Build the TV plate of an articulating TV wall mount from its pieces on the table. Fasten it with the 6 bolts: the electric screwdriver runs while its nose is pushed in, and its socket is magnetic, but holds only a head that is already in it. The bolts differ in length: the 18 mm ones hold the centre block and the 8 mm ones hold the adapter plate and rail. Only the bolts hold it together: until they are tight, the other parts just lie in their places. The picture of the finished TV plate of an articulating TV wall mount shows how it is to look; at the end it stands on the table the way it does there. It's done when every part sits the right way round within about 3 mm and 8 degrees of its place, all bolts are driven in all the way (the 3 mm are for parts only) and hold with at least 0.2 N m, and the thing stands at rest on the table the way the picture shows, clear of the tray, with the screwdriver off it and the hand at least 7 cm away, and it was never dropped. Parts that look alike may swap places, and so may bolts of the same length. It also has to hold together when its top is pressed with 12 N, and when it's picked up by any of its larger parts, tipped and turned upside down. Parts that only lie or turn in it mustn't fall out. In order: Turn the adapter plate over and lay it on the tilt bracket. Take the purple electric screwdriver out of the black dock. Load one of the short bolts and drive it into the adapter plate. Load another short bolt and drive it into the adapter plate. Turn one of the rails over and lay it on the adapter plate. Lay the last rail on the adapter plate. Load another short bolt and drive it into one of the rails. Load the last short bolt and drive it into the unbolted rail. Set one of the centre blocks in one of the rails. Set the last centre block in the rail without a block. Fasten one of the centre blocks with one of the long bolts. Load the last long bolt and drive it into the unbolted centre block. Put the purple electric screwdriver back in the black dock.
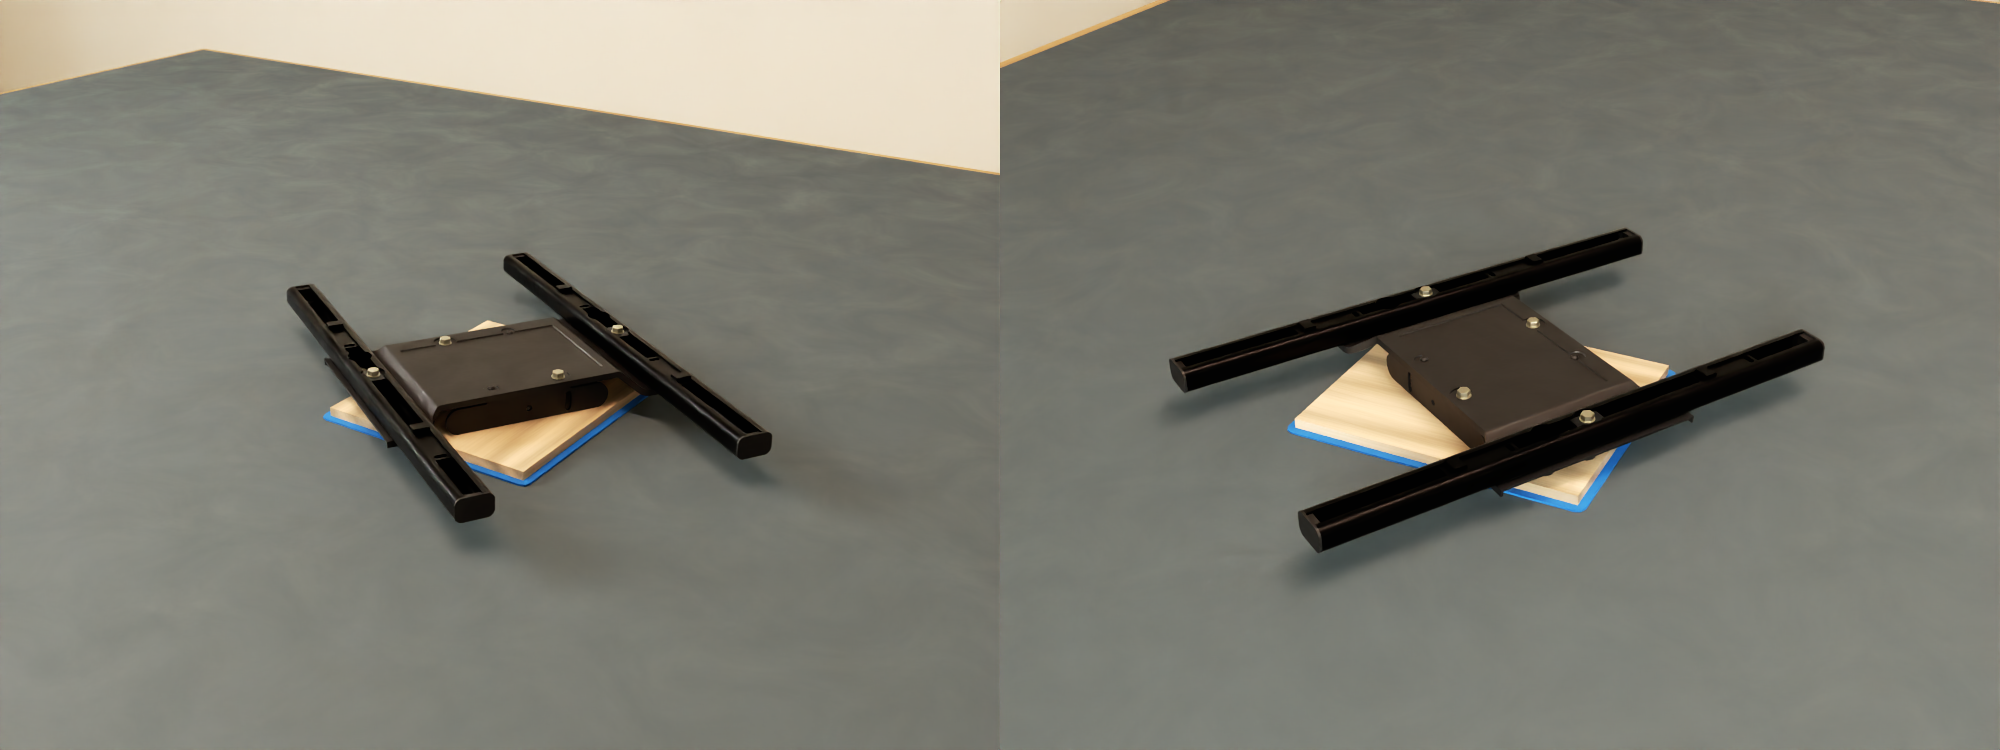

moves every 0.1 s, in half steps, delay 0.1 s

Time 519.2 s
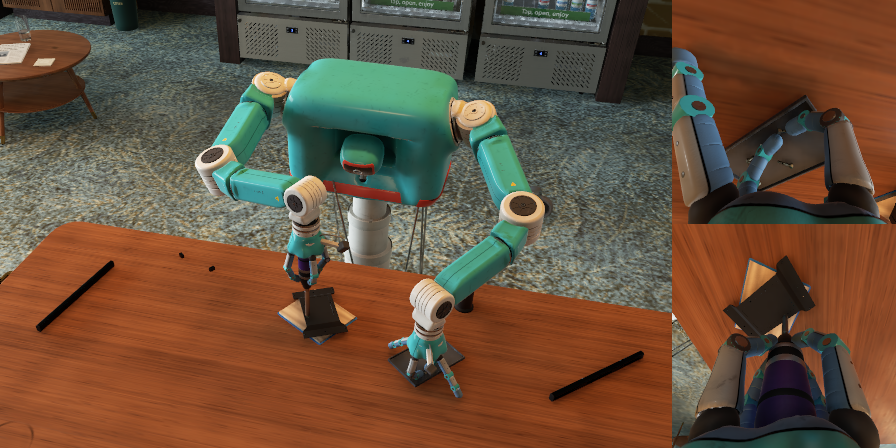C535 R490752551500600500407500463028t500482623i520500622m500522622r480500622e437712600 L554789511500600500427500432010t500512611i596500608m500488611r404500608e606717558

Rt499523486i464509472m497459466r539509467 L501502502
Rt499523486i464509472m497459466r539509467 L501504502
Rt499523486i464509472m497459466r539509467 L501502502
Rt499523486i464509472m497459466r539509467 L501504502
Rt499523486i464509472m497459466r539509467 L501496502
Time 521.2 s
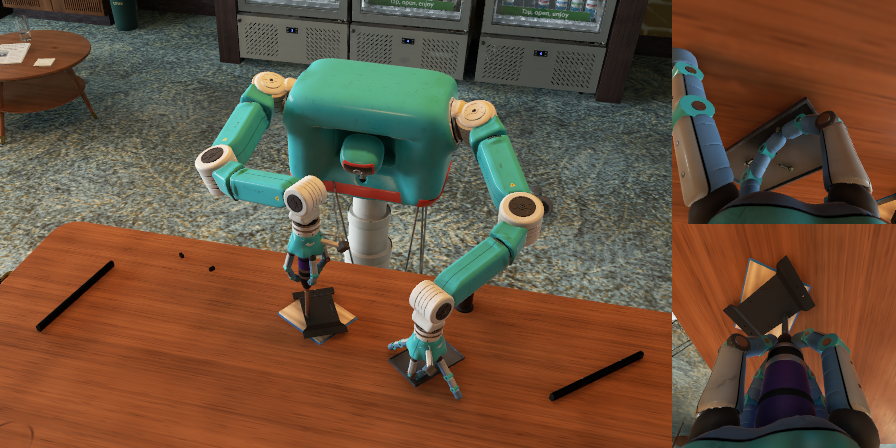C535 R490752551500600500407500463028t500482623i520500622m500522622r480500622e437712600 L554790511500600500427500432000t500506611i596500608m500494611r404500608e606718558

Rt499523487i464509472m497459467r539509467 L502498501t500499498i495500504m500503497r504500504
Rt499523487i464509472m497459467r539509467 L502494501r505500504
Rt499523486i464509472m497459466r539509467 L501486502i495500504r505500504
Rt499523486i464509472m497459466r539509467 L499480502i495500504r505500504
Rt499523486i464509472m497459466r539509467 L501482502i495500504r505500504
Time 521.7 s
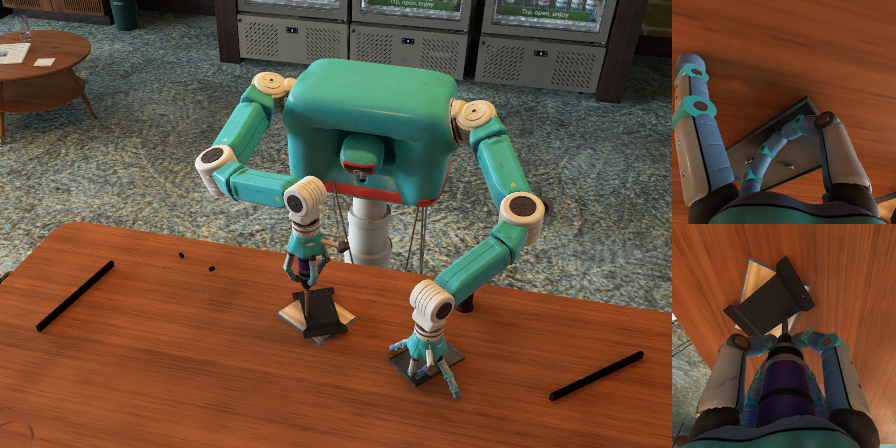C535 R490752551500600500407500463028t500481623i520500622m500522622r480500622e437712600 L554789511500600500427500432000t500506610i592500612m500494611r408500612e606717558

Rt499523486i464509472m497459466r539509467 Li495500504r505500504
Rt499523486i464509472m497459466r539509467 Lm500503498r503500502
Rt499523486i464509472m497459466r539509467 Li499500501r501500500
Rt499523486i464509472m497459466r539509467 Li501500499
Rt499523486i464509472m497459466r539509467 Li502500498r501500501
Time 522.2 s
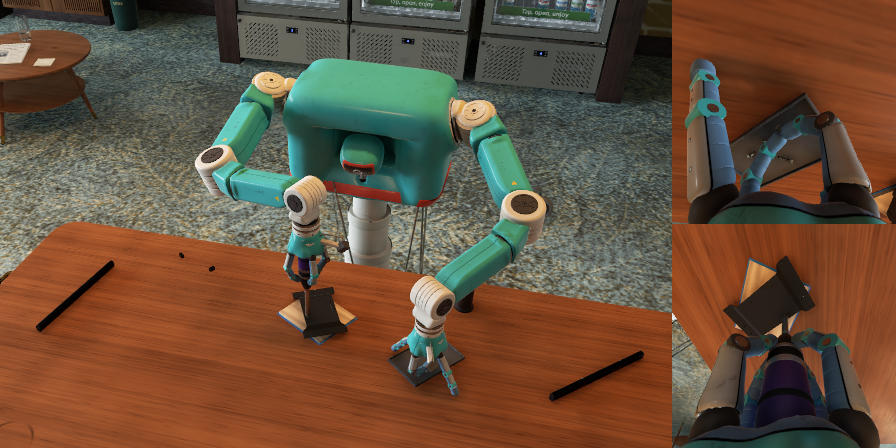C535 R490752551500600500407500463028t500481623i520500622m500522622r480500622e437712600 L554787511500600500427500432000t500506610i587500616m500494611r414500616e607716558

Rt499523486i464509472m497459466r539509467 Li502500498r502500501
Rt499523486i464509472m497459466r539509467
Rt499523486i464509472m497459466r539509467 Lr501500500
Rt499523486i464509472m497459466r539509467 Lr501500500
Rt499523486i464509472m497459466r539509467
Rt499523486i464509472m497459466r539509467
Rt499523486i464509472m497459466r539509467
Rt499523486i464509472m497459466r539509467 Lr499500500
Rt499523486i464509471m497459466r539509467
Rt499523486i464509471m497459466r539509467
Rt499523486i464509472m497459466r539509467
Rt499523486i464509472m497459466r539509467
Rt499523486i464509472m497459466r539509467
Rt499523486i464509471m497459466r539509467
Rt499523486i464509471m497459466r539509467
Rt499523486i464509472m497459466r539509467
Rt499523486i464509472m497459466r539509467
Rt499523486i464509472m497459466r539509467 L498482507
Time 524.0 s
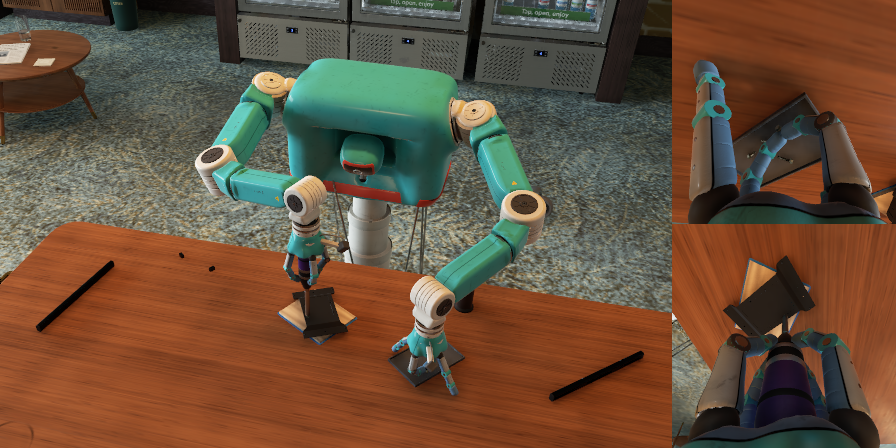C535 R490752551500600500407500463028t500481623i520500622m500522622r480500622e437712600 L554787511500600500427500432000t500506610i585500617m500494611r415500617e607716558

Rt499523486i464509471m497459466r539509467 L497464513
Rt499523486i464509471m497459466r539509467 L495448520501506502500
Rt499523486i464509472m497459466r539509467 L493440527501514504500
Rt499523486i464509472m497459466r539509467 L493452527502522506500
Rt499523486i464509472m497459466r539509467 L494470522500530508500
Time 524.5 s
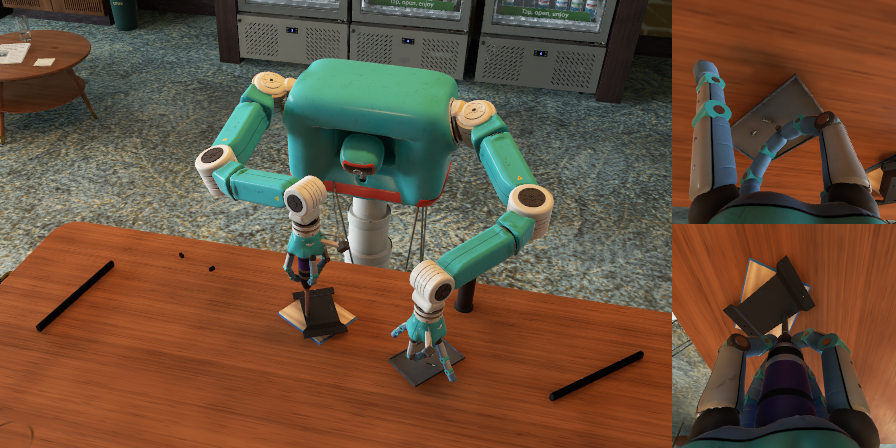C535 R490752551500600500407500463028t500481623i520500622m500522622r480500622e437712600 L553778515499600501423499436000t500506610i585500617m500494611r415500617e611711558

Rt499523486i464509471m497459466r539509467 L497484519501534510500
Rt499523486i464509471m497459466r539509467 L497490519503536510500
Rt499523486i464509472m497459466r539509467 L497492519501536510500
Rt499523486i464509472m497459466r539509467 L496492522499536511500
Rt499523486i464509471m497459466r539509467 L497492519499534511500
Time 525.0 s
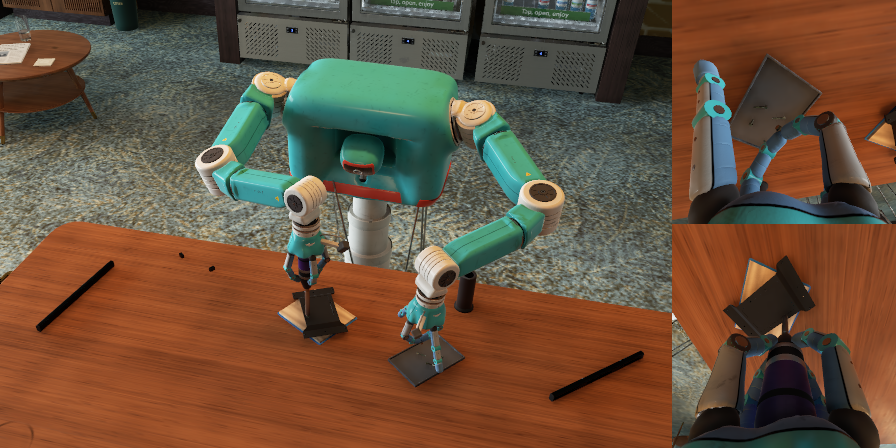C535 R490752551500600500407500463028t500481623i520500622m500522622r480500622e437712600 L551773520491600503407492463000t500506610i585500617m500494611r415500617e616710559

Rt499523486i464509471m497459466r539509467 L497490518499534511500
Rt499523486i464509471m497459466r539509467 L495490520499536511500
Rt499523486i464509472m497459466r539509467 L497492519497536511500
Rt499523486i464509472m497459466r539509467 L497492519495534512500
Rt499523486i464509471m497459466r539509467 L495492518495534512500
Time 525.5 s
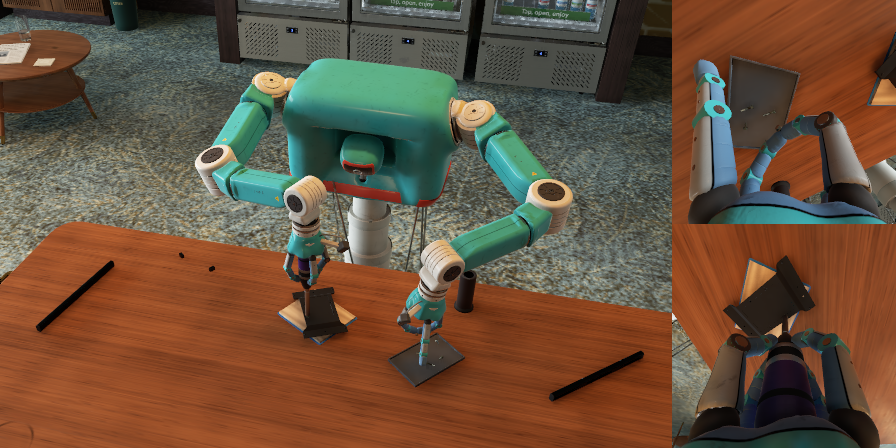C535 R490752551500600500407500463028t500481623i520500622m500522622r480500622e437712600 L550772525482598506402482496000t500506610i585500617m500494611r415500617e621710560

Rt499523486i464509471m497459466r539509467 L495492518497534511500
Rt499523486i464509471m497459466r539509467 L497492519495534512500
Rt499523486i464509472m497459466r539509467 L497490519493534512500
Rt499523486i464509472m497459466r539509467 L495490520493534512500
Rt499523486i464509471m497459466r539509467 L495492520493534512500
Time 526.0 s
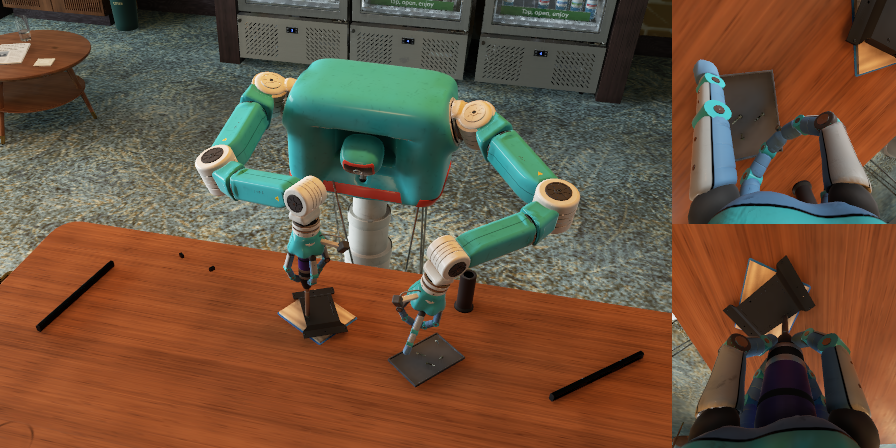C535 R490752551500600500407500463028t500481623i520500622m500522622r480500622e437712600 L548770530473596508408472528000t500506610i585500617m500494611r415500617e625711562

Rt499523486i464509471m497459466r539509467 L497492518493534512500
R501482502t499523486i464509471m497459466r539509467e498486499 L497490518491532513500
R501466502t499523486i464509472m497459466r539509467e495466495 L495492520491532513500
R500456506498500492500t499523486i464509472m497459466r539509467 L495492520491532513500
R501456512495500483500t499523486i464509471m497459466r539509467 L497492518491532513500
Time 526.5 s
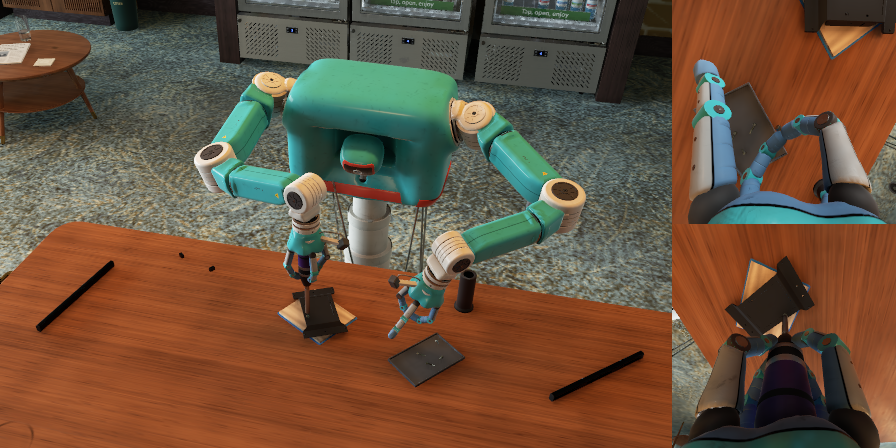C535 R490749551500600500407500463028t500481623i520500622m500522622r480500622e437709600 L547769535465593511426465558000t500506610i585500617m500494611r415500617e629713564

R500464516491500474500t499523486i464509471m497459466r539509467 L497490518489534513500
R503476520490500470500t499523486i464509471m497459466r539509467 L495490520487534514500
R502484522491498467500t499523486i464509472m497459466r539509467 L495492520487532514500
R502484522490498465500t499523486i464509472m497459466r539509467e453530532 L495492520489530513500
R502484520488500466500t499523486i464509471m497459466r539509467 L495490518487530514500
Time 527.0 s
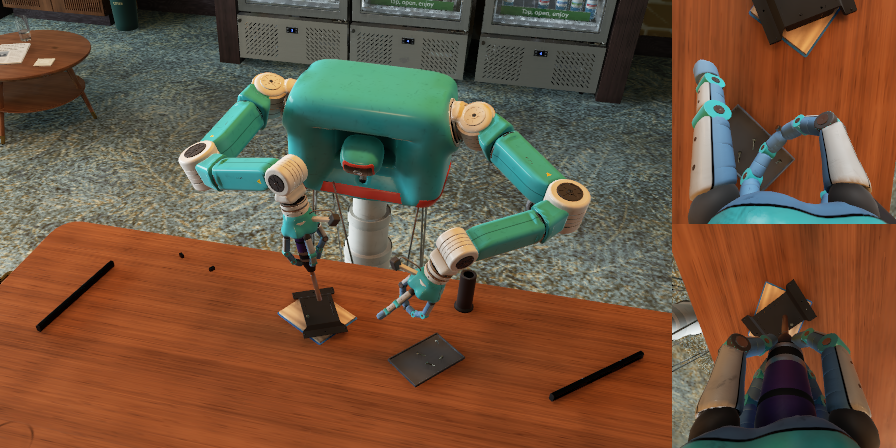C535 R491742555524597493410519462028t500481623i520500622m500522622r480500622e426712605 L545767540457589513452465581000t500506610i585500617m500494611r415500617e632714566

R501482520489500468500t499523486i464509471m497459466r539509467 L497490519485532514500
R502484522491500467500t499523486i464509472m497459467r539509467 L497494519485532514500
R503484520491500467500t499523486i464509472m497459466r539509467 L497492518485530514500
R503484520489498468500t499523486i464509472m497459466r539509467 L497492519485530514500
R503484520489498468500t499523486i464509472m497459466r539509467 L497490518485528514500
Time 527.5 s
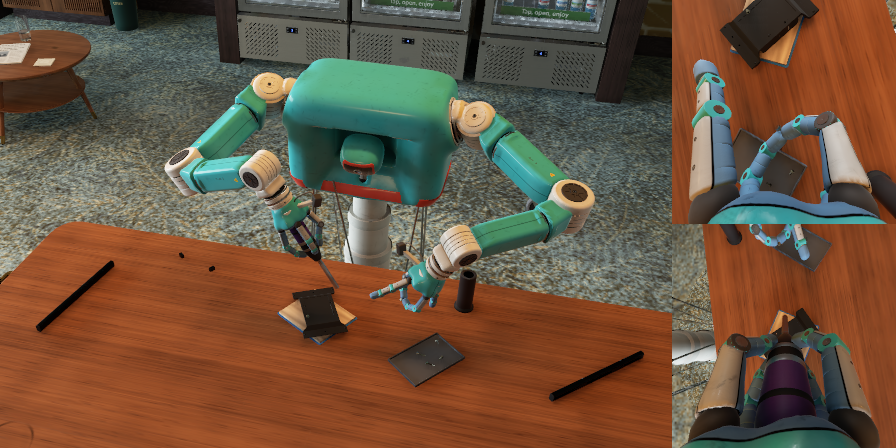C535 R492738560553583484420543459028t500481623i520500622m500522622r480500622e415722615 L544765545450585516483472595000t500506610i585500617m500494611r415500617e636716569

R503486520491500467500t499523486i464509472m497459467r539509467 L495490518485528514500
R502486520491500467500t499523486i464509472m497459467r539509467 L495492520483530515500
R503486520489500468500t499523486i464509472m497459466r539509467 L497492519481530516500
R510486520489500468500t499523486i464509472m497459466r539509467 L497490518481528516500
R524500512490500472500t499523486i464509472m497459466r539509467 L497492518485524514500
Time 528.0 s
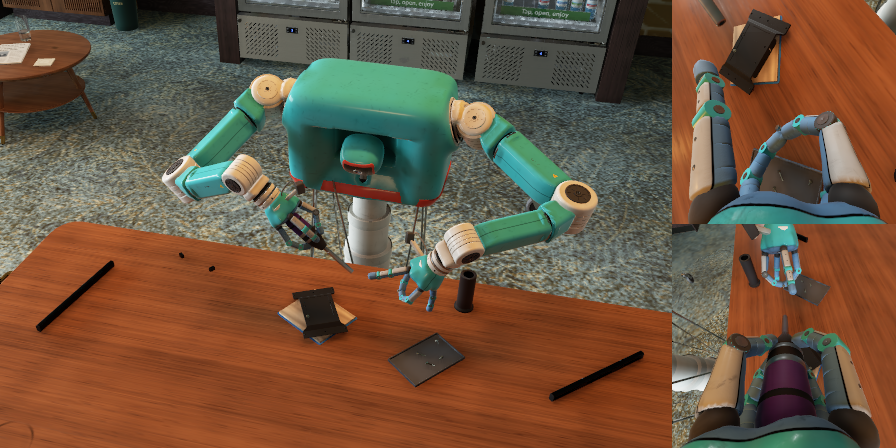C535 R493735564574564478434559454028t500482623i520500622m500522622r480500622e411735626 L542764549443580518510485598000t500506610i585500617m500494611r415500617e638718571

R540516501492500479500t499523486i464509472m497459466r539509467 L496492516487522512500
R544522494497498488500t499523486i464509472m497459466r539509467 L499494511490514509500
R537520492t499523486i464509472m497459466r539509467
R522510496t499523486i464509472m497459466r539509467
R508502500t499523486i464509472m497459466r539509467
